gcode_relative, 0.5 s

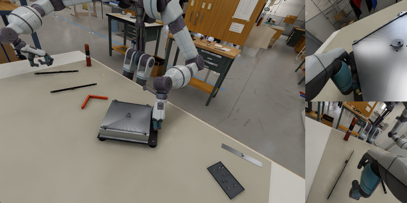R 587 -366 85, -3 2 -100, -88 46 3, 29, tips 24 24 133, 24 92 135, 8 54 93. L 401 560 29, -3 -2 -100, -74 -67 3, 3, tips 24 -41 133, 26 -75 135, 9 -55 92. Base. Camera 926 838 652, -68 -42 -60, -61 78 15

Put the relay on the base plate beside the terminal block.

T1 G91 G1 X0.0 Y0.0 Z0.0 A0.0 B0.0 C0.0 S29.4
T2 G91 G1 X-14.8 Y7.5 Z39.3 A0.0 B0.0 C0.0 S3.7
T2 M100 (thumb) -0.4 0.0 1.0
T2 M100 (middle) 0.0 0.0 1.0
